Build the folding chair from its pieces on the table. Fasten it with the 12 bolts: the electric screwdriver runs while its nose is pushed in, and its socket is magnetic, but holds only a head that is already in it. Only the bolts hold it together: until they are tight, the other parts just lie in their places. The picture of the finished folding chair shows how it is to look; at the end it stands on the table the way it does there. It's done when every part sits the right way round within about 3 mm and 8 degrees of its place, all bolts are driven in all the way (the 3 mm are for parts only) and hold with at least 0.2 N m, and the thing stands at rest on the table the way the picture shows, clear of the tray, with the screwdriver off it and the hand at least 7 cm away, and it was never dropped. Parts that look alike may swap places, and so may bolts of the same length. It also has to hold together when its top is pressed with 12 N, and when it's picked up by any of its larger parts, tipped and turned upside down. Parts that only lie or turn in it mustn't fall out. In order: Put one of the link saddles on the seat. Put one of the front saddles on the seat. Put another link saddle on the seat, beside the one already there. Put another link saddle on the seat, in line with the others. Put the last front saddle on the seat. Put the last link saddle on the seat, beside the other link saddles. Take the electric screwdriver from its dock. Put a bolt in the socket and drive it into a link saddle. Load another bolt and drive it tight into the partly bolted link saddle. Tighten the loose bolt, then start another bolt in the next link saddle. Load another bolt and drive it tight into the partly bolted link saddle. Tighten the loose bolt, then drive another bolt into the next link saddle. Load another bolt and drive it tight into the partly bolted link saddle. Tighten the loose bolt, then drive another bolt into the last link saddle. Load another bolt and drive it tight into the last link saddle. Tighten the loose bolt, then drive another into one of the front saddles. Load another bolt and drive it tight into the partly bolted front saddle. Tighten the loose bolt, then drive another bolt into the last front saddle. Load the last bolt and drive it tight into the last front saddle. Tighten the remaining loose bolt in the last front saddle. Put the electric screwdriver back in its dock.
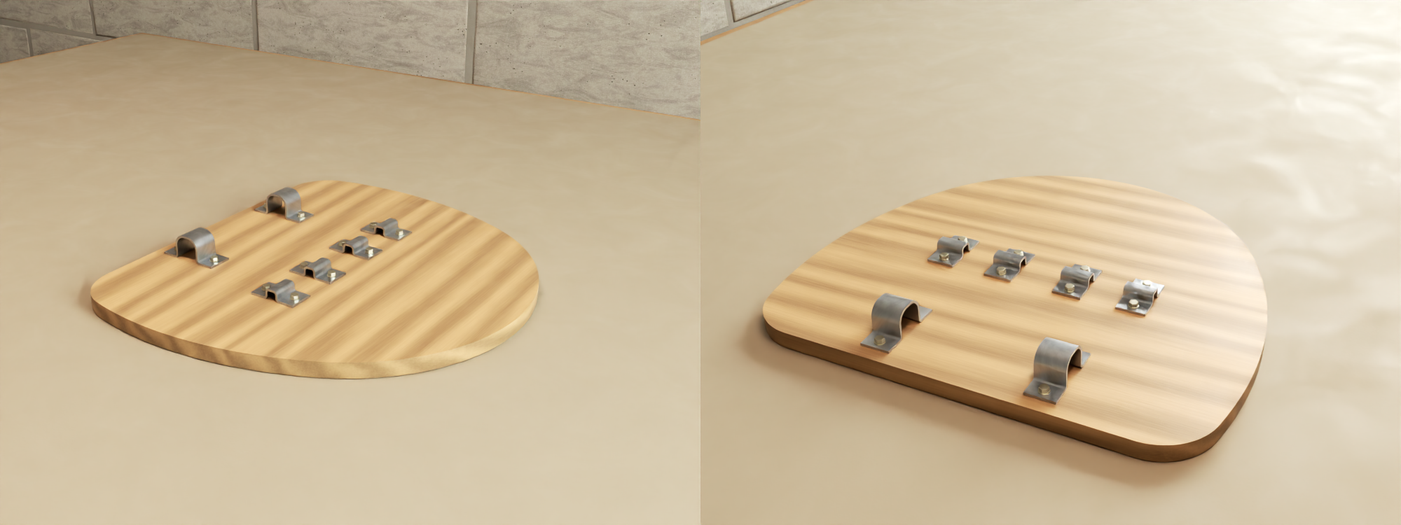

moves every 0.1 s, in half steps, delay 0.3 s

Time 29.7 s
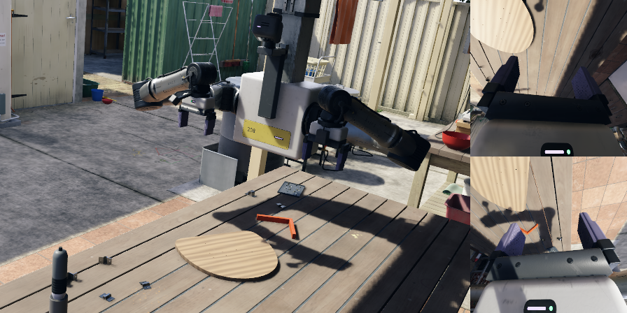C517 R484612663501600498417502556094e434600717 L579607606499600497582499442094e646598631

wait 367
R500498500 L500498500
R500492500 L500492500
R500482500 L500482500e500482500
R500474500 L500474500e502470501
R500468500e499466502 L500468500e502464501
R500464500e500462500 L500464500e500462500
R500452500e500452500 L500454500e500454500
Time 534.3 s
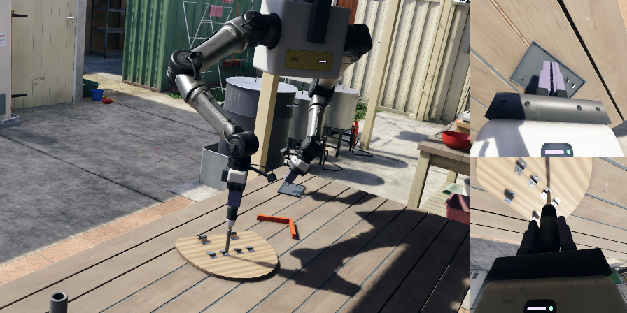C517 R518653616501600501490501401032e469565665 L579686784458590493485501599002e612596850

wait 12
R500500500
R500502500
R500506500
R500506500
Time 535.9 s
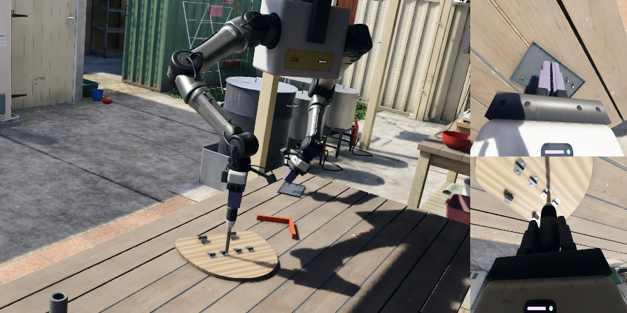C517 R518653616501600501490501400032e469565665 L579686784458590493485501599002e612596850

R500506500
R498506499
R500506500
R500506500
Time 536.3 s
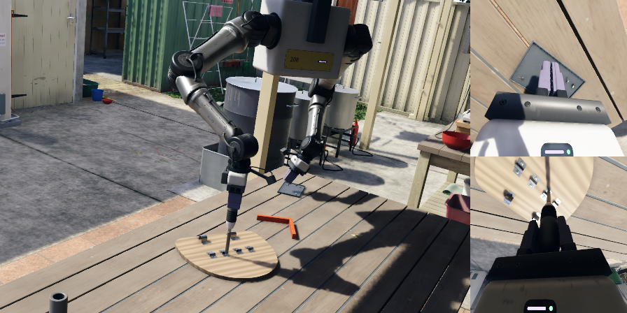C517 R518654616501600501490501400032e469566665 L579686784458590493485501599002e612596850

R500510500
R500510500
hold
R499508502
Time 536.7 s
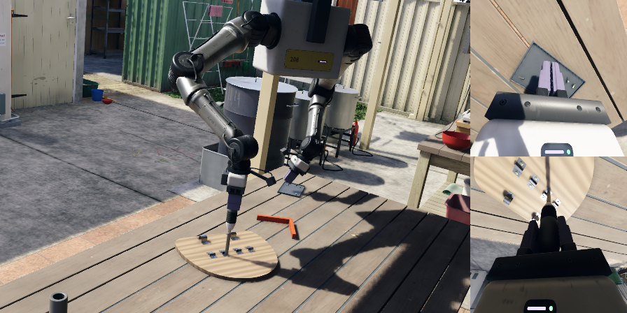C517 R518655616501600502490502401032e470567665 L579686784458590493485501599002e612596850

hold
R499508502
hold
hold
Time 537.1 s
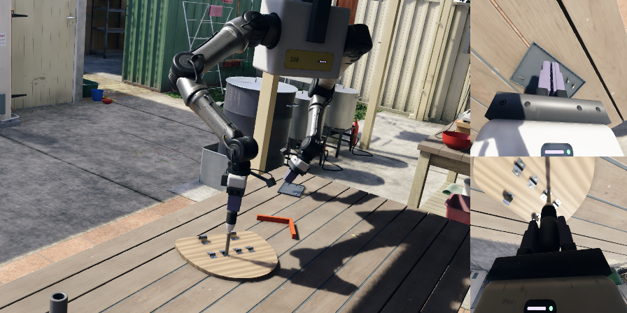C517 R518656616501600502490502400032e470567665 L579686784458590493485501599002e612596850

hold
R500508500
hold
hold
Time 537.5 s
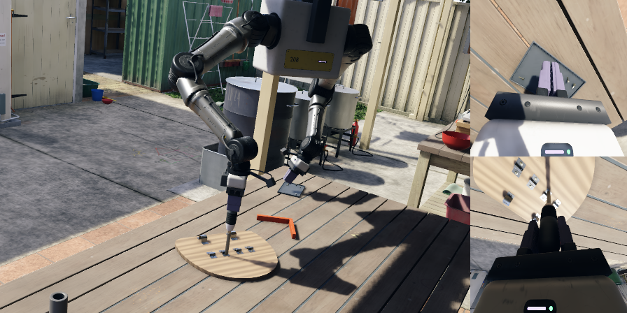C517 R518656616501600502490502400032e470567665 L579686784458590493485501599002e612596850

R500508503
hold
hold
hold
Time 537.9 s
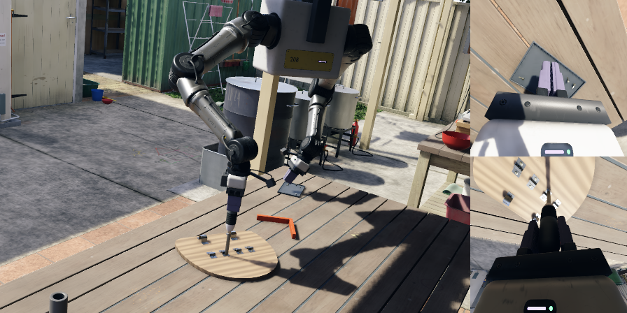C517 R518656616501600502490502401032e470567665 L579686784458590493485501599002e612596850

hold
R500508500
hold
R499508502
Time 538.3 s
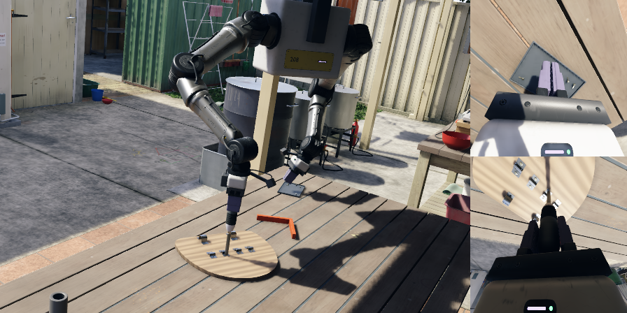C517 R518656616500600501490501400032e470567665 L579686784458590493485501599002e612596850

hold
hold
hold
hold
